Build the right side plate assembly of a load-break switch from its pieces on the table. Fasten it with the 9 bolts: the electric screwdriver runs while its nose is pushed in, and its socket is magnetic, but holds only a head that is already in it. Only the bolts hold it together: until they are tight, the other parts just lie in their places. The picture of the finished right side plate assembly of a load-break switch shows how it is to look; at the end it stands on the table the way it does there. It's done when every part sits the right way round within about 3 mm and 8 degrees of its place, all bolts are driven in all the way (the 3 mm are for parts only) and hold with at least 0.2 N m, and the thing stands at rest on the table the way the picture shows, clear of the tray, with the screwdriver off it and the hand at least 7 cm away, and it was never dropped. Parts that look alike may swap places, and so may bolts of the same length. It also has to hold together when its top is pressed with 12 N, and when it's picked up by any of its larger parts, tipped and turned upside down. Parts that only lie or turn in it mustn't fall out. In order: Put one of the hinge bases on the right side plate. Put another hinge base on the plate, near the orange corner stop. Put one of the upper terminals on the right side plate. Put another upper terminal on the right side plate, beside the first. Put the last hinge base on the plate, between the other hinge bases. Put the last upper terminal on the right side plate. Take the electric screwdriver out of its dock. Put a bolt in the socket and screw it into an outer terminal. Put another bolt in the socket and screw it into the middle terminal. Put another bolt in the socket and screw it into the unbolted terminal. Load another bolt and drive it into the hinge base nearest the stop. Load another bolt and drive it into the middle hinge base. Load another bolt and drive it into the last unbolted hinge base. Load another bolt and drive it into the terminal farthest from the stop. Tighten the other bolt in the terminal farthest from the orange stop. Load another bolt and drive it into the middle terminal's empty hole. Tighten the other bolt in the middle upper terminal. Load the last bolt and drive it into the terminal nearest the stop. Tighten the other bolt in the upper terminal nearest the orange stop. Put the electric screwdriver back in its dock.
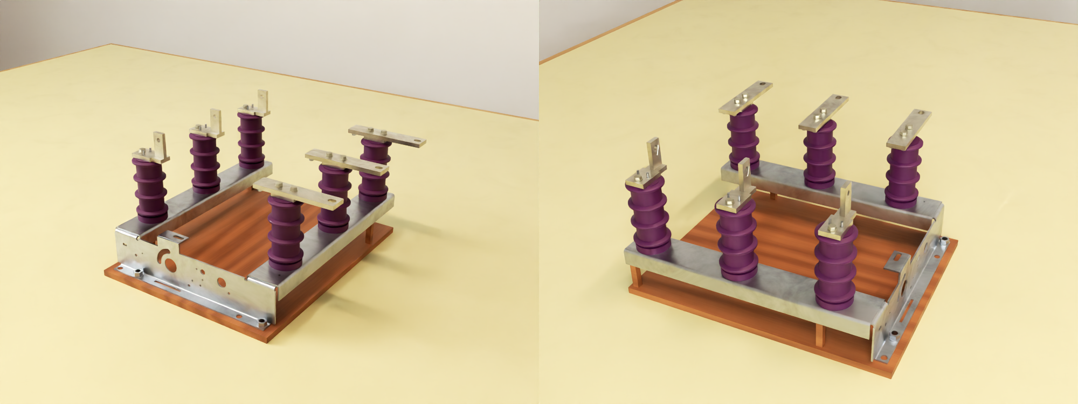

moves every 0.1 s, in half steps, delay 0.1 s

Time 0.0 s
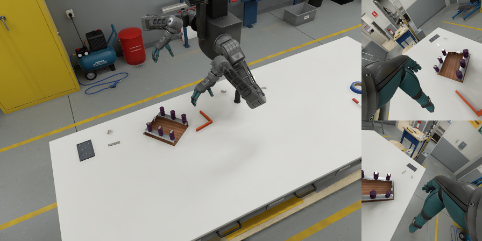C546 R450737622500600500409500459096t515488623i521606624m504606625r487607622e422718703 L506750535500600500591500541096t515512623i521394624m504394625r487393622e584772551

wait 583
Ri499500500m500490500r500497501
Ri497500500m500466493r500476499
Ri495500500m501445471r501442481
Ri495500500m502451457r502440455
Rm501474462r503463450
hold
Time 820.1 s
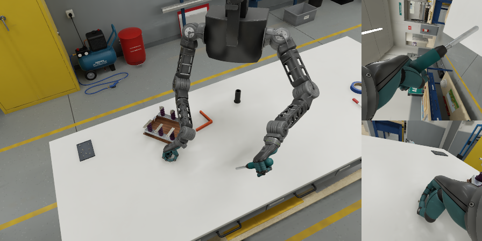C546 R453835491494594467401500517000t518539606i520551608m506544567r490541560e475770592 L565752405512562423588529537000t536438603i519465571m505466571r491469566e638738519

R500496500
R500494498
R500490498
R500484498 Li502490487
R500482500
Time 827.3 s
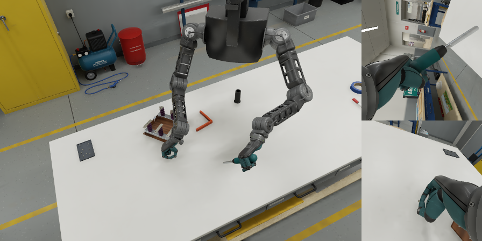C546 R456825490517597480401517499000t518539606i520551608m506544567r490541560e471768592 L550758416513567427589525539000t536438603i520465571m506466571r491469566e632743520

R504492491512474474500 L426522551502498501500r499490487
R508492492510474475500 L428522551500498502500
R508492492508474475500 L426524551499498502500m500489486
R508490490506472474500 L425524554497498503500
R506490490503472472500 L425524554493498506500
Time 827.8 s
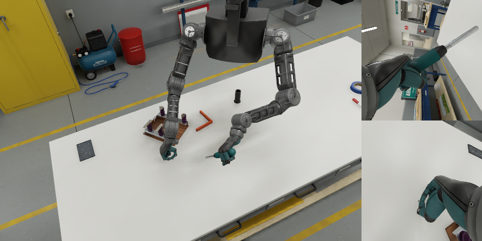C546 R459823488542591497411540478000t518539606i520551608m506544567r490541560e467764587 L529764430514567427587526541000t536438603i519465571m505466571r491469566e619751524

R508490492502474473500 L427524553491500506500
R508492492500474473500 L435522547493500506500
R510492489497474472500 L444518541494500508500
R510492489493476473500 L458512529495500505500
R510492491491476471500 L472508519497502503500
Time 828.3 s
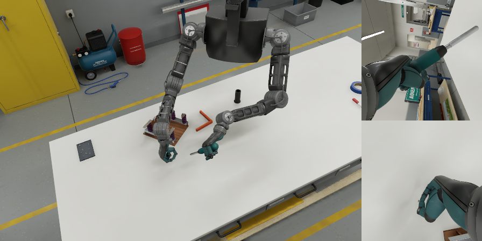C546 R462820486563577510433561457000t518539606i520551608m506544567r490541560e465760582 L512770443510562422586534539000t536438603i519465571m505466571r491469566e607759532

R510492491489476472500 L488504509499502502500
R512490489485478473500
R512490491481482474500 Lm501489486
R513490493479484474500
R513490495477486475500
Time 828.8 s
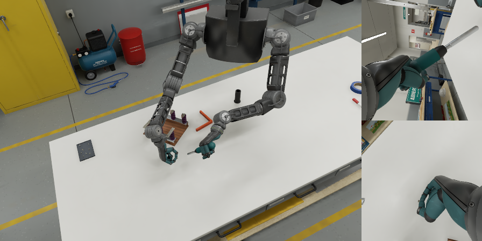C546 R466817484578561515460567437000t518539606i520551608m506544567r490541560e465757578 L509771445509561421585536538000t536438603i519465571m506466571r491469566e605760534

R513490493473488476500 Lm500489486
R513490493472490478500
R513490493470494480500
R515490492467498481500
R515490494465500484500
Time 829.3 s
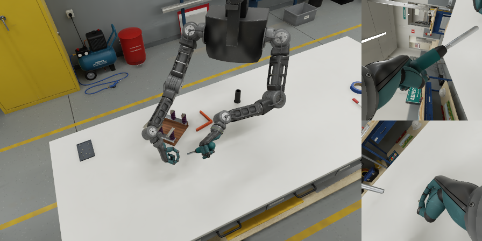C546 R470814482588547509480554418000t518539606i520551608m506544567r490541560e466758579 L509771445509561421585536538000t536438603i519465571m506466571r491469566e605760534

R512490497468502487500 Li502490487
R509492496473504490500 L498498500
R509494496482504492500
R508496498488504495500
R501498498493502498500
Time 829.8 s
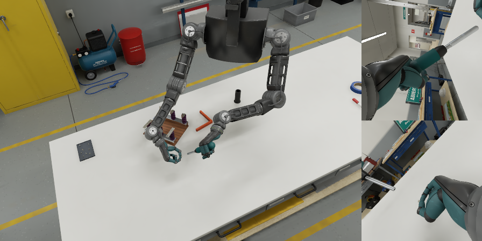C546 R473811480592538496482534408000t518539606i520551608m506544567r490541560e470763583 L509771445509561421585536538000t536438603i520465571m506466571r491469566e605760534

R500500500
hold
L500498500
hold
hold
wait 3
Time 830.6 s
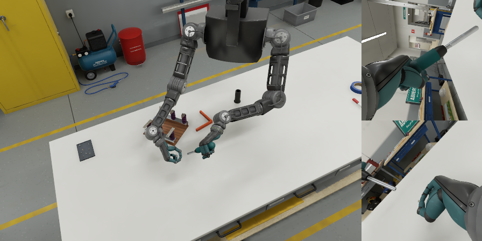C546 R473811480593538495482533407000t518539606i520551608m506544567r490541560e470764584 L509771445509561421585536538000t536438603i520465571m505466571r491469566e605760534

Lm499489486
hold
hold
Lm500489486
Rt500503498
hold
hold
hold
hold
hold
hold
hold
hold
Lr499490488
hold
hold
hold
hold
Lm501489486
hold
Li501490486r499490487
Lm500489486
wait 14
Lm499489486
Ri500498499 Lr500490487
hold
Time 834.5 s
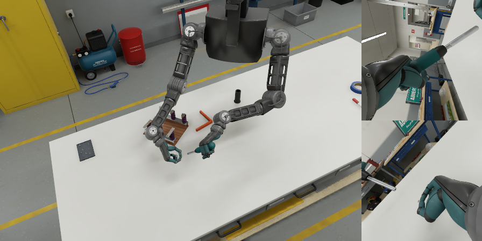C546 R473811480593538495482533407000t518539606i520551608m506544567r490541560e470764584 L509771445509561421585536538000t536438603i519465571m505466571r491469566e605760534

hold
Lm500489486
hold
hold
Li502491486
Lr499490487
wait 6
Lm501489486
hold
hold
hold
Lr499490486
Lm500489486
hold
hold
hold
hold
Rt500503498 Lr499490487
hold
Lm499489486
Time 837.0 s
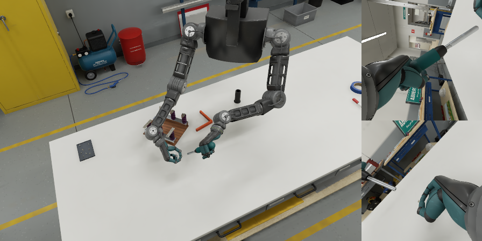C546 R473811480593538495482533407000t518539606i519551608m506544567r490541560e470764584 L509771445509561421585536538000t536438603i520465571m506466571r491469565e605760534

Li501490487
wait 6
Lm500489486
hold
hold
hold
Lm501489487
hold
hold
hold
hold
L496500501499502502500m500489486
L492502502495506503500
L488506503491514506500
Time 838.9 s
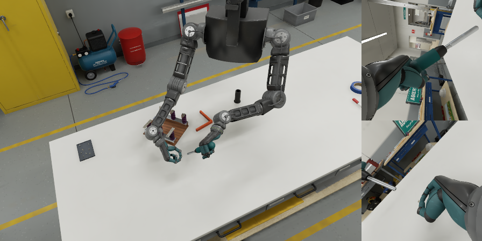C546 R473811480593538495482533407000t518539606i519551608m506544567r490541560e470764584 L509771445508560420585537537000t536438603i519465571m506466571r491469566e605760535

L484506504488520509500
L479510507484522512500
L473512509481526513500i502490486
L468514512481528513500
L469516510482526513500
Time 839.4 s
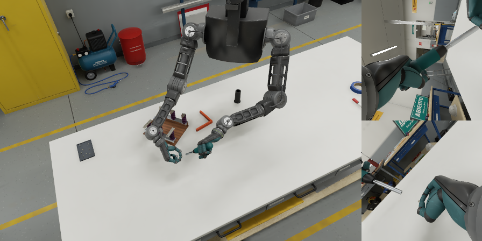C546 R473811480593538495482533407000t518539606i519551608m506544567r490541560e470764584 L503773446489548413587547515000t536438603i519465571m506466571r491469566e607763538

L471516509484522512500
Rt499503498 L476516510488518509500
L483514508493512506500r499490488
L491508504497506503500m499489486
hold
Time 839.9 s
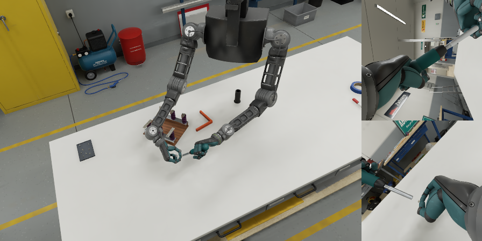C546 R473811481592538495482533407000t517539606i519551608m506544567r490541560e470764584 L495777449468535412583556492000t536438603i520465571m506466571r491469566e598768549

hold
hold
Lm500489486
hold
Rt501502499
hold
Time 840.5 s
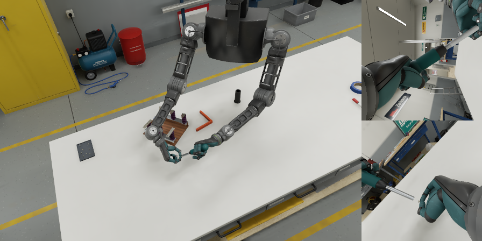C546 R473811480593538495482533407000t517539606i519552608m506544567r490541560e470764584 L495777449468534412583556491000t536438603i520465571m505466571r491469566e596769550

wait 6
Lr500490487
hold
hold
hold
Lm500489486
Lr499490487
hold
hold
hold
hold
Ri501497498
hold
hold
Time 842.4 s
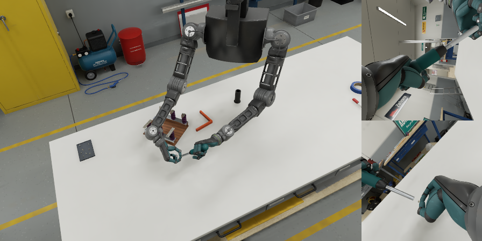C546 R473811480593538495482533407000t517539606i519551608m506544567r490541560e470764584 L495777449468534412583556491000t536438603i520465571m505466571r491469566e596769550

Ri500497499
hold
hold
hold
hold
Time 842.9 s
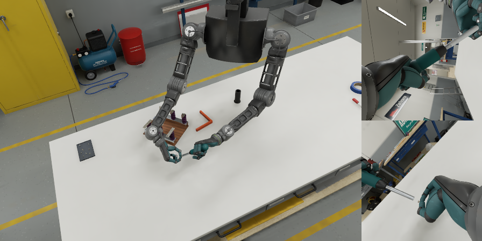C546 R473811480593538495482533407000t517539606i519551608m506544567r490541560e470764584 L495777449468534412583556491000t536438603i520465571m505466571r491469566e596769550

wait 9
Li501490487
hold
hold
Lm501489486
hold
hold
Lm500489486
hold
hold
hold
Lr499490487
hold
hold
hold
hold
Lm499489486
hold
Li502491486
Ri501497498
Lm500489486
hold
hold
hold
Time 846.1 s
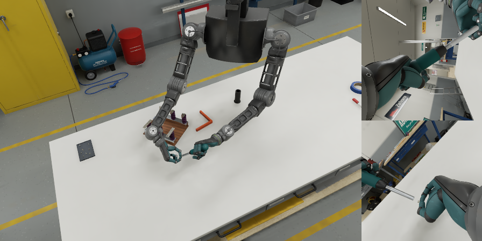C546 R473811480593538495482533407000t518539606i520551608m506544567r490541560e470764584 L495777449468534412583556491000t536438603i520465571m505466571r491469566e596769550

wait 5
Rt501502499
Ri500497498
hold
hold
L498502500
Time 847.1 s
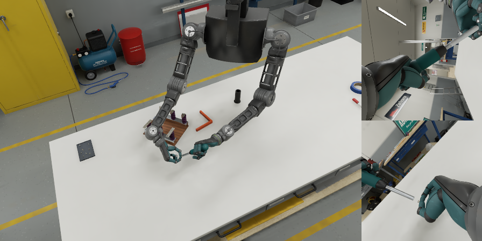C546 R473811480593538495482533407000t518538606i520551608m506544567r490541560e470764584 L495777449468534412583556491000t536438603i520465571m505466571r491469566e596769550

L499508502
L499516504504500499500
L497514505m501489486
L497508503502498500500
L494504501
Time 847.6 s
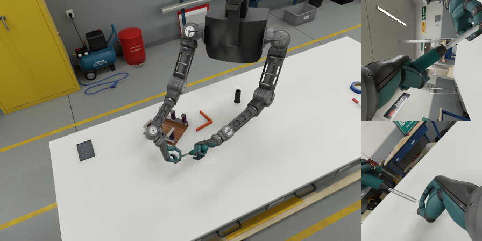C546 R473811480593538495482533407000t518538606i520551608m506544567r490541560e470764584 L495780450468535412583555492000t536438603i520465571m506466571r491469566e595769551

hold
L498500500m500489486
L498500500e501498498
Le501498496
L496500501e503498495
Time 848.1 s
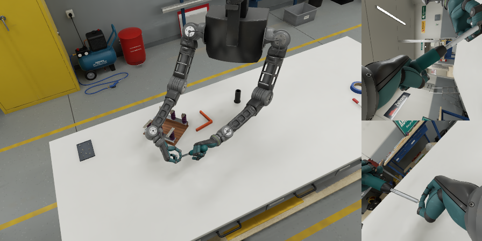C546 R473811480593538495482533407000t518538606i520551608m506544567r490541560e470764584 L494781450468535412583555492000t536438603i520465571m506466571r491469566e594769553

R500498498
L498498499i501490487
L498498500m499489486
L499500502e504502499
hold
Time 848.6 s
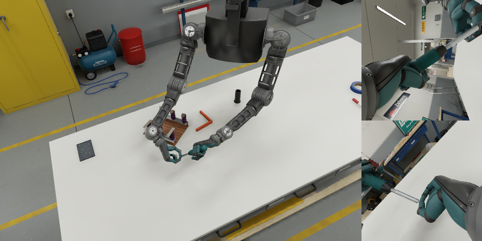C546 R473811480593538495482533407000t518538606i519551608m506544567r490541560e470764584 L494781450468535412583555492000t536438603i519465571m506466571r491469566e594769552

L500502500
L500502498e500498498
L500502498m500489486
L500502498
hold
